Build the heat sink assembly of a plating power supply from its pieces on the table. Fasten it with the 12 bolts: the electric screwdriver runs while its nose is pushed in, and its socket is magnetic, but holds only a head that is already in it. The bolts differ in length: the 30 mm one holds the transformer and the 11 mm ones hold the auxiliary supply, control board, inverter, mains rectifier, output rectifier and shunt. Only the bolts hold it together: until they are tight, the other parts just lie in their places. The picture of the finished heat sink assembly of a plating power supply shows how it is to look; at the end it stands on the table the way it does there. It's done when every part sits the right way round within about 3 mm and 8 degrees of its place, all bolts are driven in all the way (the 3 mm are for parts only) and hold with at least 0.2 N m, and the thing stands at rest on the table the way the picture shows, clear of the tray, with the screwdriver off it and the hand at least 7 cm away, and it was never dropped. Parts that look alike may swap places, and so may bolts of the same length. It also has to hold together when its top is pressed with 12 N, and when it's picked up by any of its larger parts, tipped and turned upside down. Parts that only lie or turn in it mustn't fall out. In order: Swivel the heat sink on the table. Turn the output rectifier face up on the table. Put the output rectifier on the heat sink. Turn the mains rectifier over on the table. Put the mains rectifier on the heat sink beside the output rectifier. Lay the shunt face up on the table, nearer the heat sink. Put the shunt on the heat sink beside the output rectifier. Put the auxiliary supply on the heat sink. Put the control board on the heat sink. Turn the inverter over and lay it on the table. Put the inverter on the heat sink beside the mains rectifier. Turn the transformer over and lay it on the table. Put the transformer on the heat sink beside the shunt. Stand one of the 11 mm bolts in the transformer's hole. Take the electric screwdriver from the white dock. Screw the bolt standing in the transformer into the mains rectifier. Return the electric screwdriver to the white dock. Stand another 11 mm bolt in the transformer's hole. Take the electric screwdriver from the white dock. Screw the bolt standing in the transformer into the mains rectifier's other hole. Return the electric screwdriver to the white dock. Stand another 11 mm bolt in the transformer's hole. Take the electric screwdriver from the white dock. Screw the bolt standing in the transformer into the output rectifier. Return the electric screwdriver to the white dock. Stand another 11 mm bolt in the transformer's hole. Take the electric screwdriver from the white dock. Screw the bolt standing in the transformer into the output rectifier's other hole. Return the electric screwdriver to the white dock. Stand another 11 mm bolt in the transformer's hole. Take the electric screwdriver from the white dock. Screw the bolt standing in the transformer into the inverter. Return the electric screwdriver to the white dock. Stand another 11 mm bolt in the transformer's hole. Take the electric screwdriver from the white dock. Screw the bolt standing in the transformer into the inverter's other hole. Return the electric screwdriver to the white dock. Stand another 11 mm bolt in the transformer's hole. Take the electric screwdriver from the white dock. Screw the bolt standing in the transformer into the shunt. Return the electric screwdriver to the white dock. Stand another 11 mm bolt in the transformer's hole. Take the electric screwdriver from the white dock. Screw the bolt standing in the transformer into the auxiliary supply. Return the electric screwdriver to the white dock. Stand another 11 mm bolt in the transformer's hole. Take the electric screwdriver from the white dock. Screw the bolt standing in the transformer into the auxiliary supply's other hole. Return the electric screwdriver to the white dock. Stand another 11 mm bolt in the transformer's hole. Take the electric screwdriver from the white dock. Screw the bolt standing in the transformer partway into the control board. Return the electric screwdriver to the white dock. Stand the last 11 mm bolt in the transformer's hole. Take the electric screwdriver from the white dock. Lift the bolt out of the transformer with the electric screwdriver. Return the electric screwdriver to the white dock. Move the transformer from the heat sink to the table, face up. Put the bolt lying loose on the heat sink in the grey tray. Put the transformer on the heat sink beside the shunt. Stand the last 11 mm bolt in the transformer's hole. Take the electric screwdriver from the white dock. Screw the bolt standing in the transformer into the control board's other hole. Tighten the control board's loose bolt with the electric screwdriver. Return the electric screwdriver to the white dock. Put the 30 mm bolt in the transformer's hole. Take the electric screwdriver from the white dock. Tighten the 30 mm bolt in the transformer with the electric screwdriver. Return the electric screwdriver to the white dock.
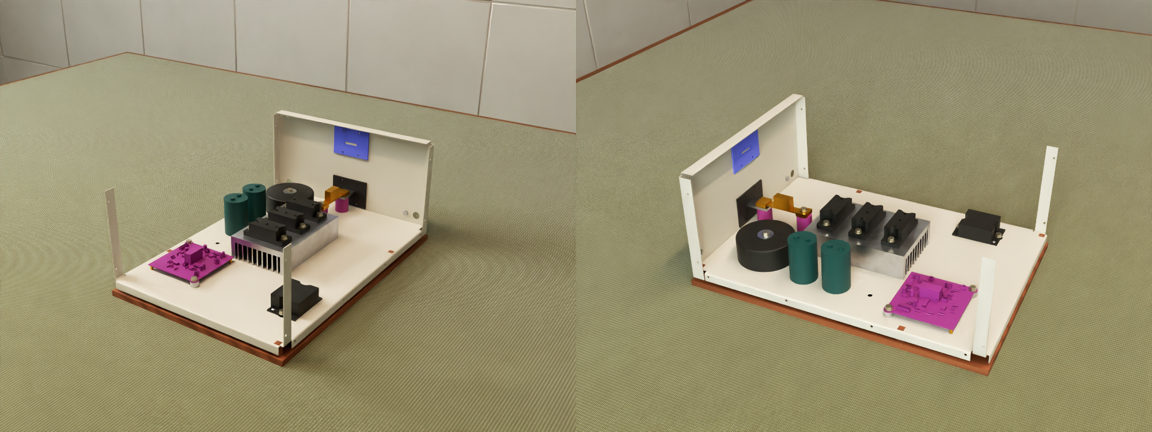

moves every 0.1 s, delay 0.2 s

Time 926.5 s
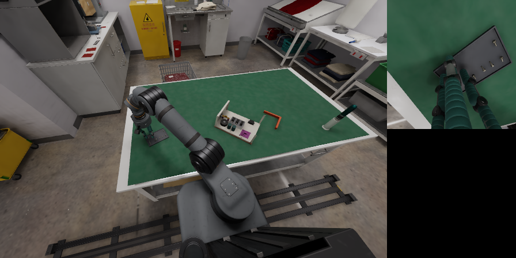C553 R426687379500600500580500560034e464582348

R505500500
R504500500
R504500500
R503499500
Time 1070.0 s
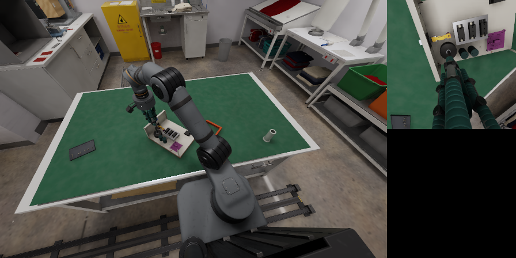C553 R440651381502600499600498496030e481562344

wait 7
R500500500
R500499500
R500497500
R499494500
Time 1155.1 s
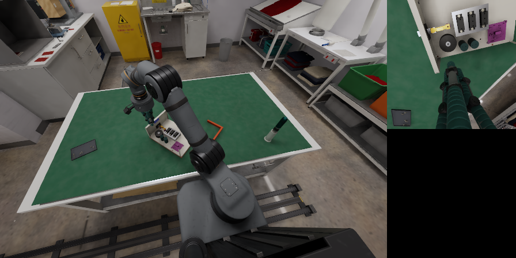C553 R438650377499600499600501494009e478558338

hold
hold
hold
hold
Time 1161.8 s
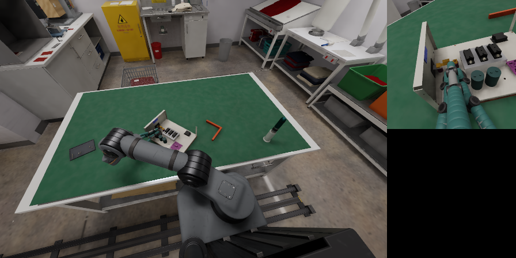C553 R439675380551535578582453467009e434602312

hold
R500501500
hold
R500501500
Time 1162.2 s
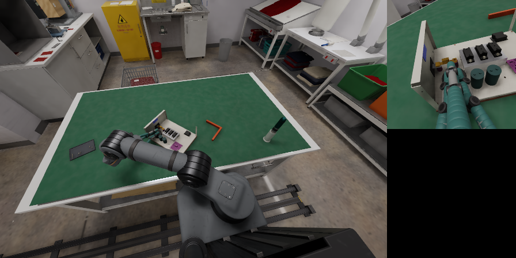C553 R439676379552534579582453467009e434603312

R500501500
R500501500
R500501500
R500501500
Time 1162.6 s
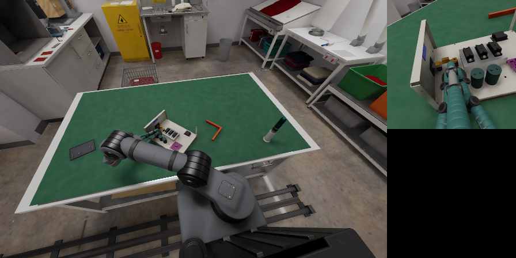C553 R439677380552534579582453467009e434603312

R500501500
R500501500
R500501500
R500501500
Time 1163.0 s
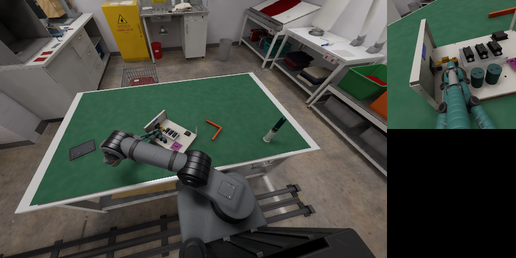C553 R439677380552534579582453467009e434604312

hold
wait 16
R500500500500500500505
hold
hold
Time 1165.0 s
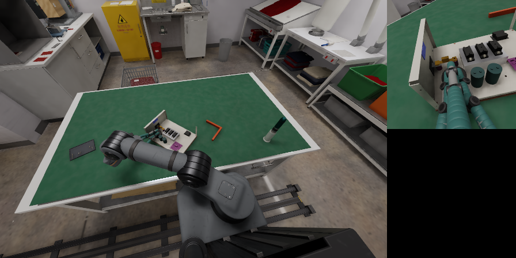C553 R439678380552534579582453467009e434604312

hold
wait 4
R499499500
R499497499
R499496498500500500506
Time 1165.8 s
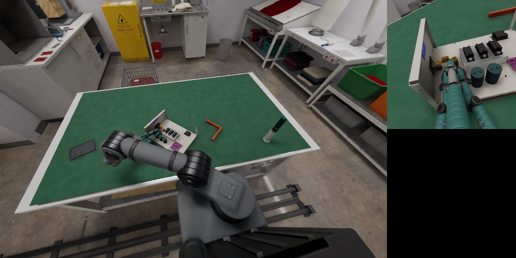C553 R439678380552534579582453467014e434604312

R498492496
R498487495
R501480495499500501500
R506473496497500502540
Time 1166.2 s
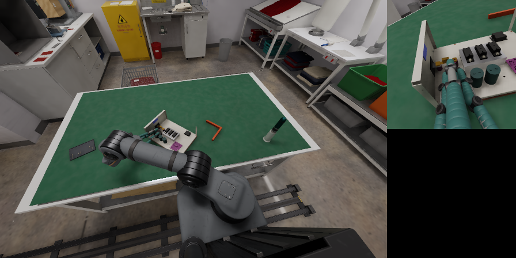C553 R439676379552534579582453467021e434602312

R514466498495500503540
R520462499494501504536
R525461499492501505500
R527460499491501505500
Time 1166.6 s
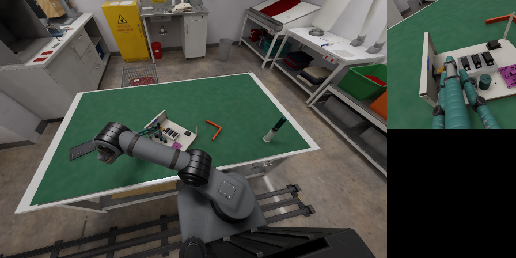C553 R441664377550539578583454470035e438587311

R528459500491501505500
R528460500491501505500
R528460500491501505500
R528461500491501505500
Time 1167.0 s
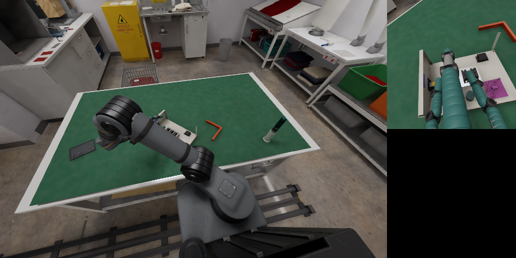C553 R451649377546551572587457475062e455562313

R531466500490502506500
R535473499488502507500
R540483499486501508500
R544493500485501508500
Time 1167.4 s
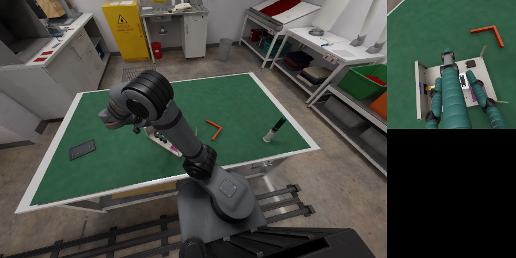C553 R465630376540567563591463482062e480546312

R547499500484501509500
R548501498483501510500
R549501498483500511500
R549500498483500511500
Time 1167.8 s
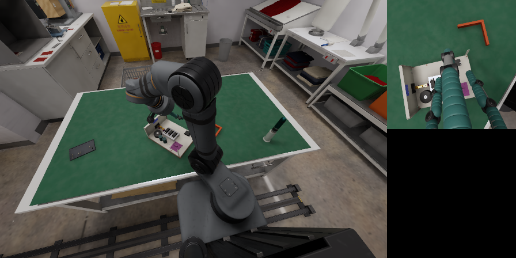C553 R484626376530584546595472489062e506540311

R549500499484501510500
R549500499485501509500
R549501499488500507500
R550501499491500505500
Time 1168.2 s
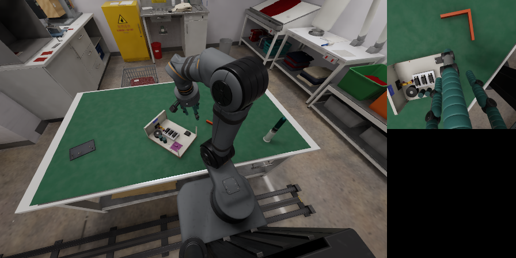C553 R505626375514596523599487494062e526539311

R550501499494500503500
R549501499496500502500
R550500499496500502500
R550500500496500502500
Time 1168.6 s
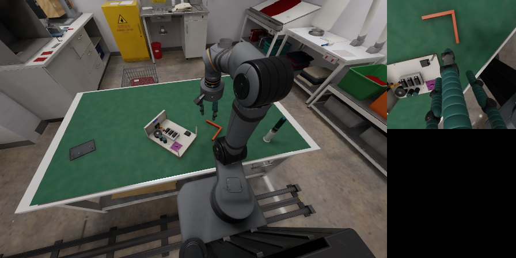C553 R527626374505599509600495495062e538539313

R551500500496500501500
R550500500497500501500
R549500499497500501500
R550500499
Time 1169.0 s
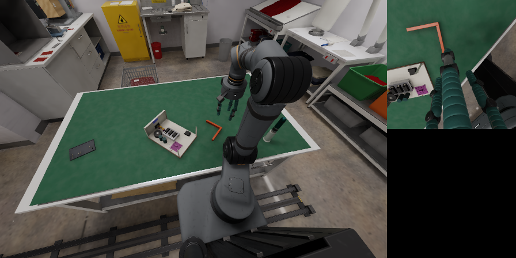C553 R549626374501600503600499495062e547539315

R550500500499500500500
R549500500
R550500499
R551500500
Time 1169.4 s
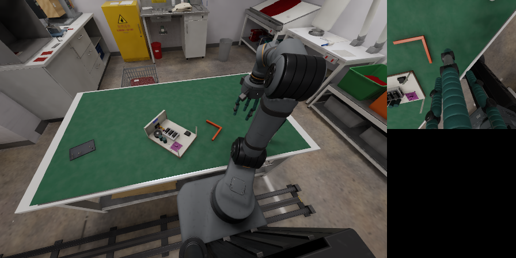C553 R571626374499600500600501496062e557540318

R551500500
R550500500
R550500500
R550500500
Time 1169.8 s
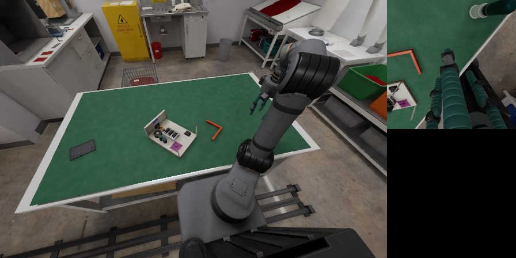C553 R593626374499600500600501496062e568542322

R550501500
R550502500
R543504500
R534508500
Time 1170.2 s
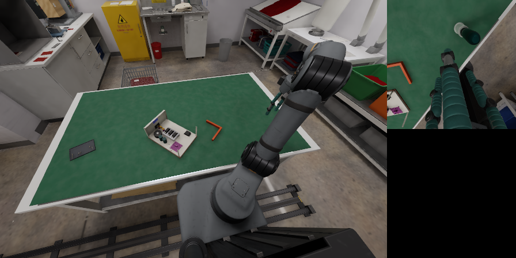C553 R615626374499600500600501496062e581546327

R522510500
R511510500
R503507500
hold
